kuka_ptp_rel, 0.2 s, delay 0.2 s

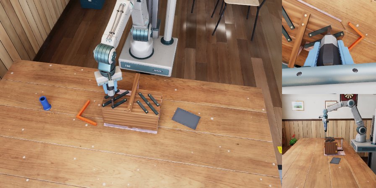R joints -4 19 -10 93 4 69 -40, 557 -38 1089, 0 0 -100, 54 -84 0, 34. Torso joints 508. Base. Camera 1179 246 1937, -59 -13 -80, -22 98 0

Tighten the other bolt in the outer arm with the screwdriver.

PTP_REL {A1 0.00, A2 -0.10, A3 0.00, A4 0.35, A5 -0.02, A6 -0.25, A7 -0.01}
GRIP(24.2)
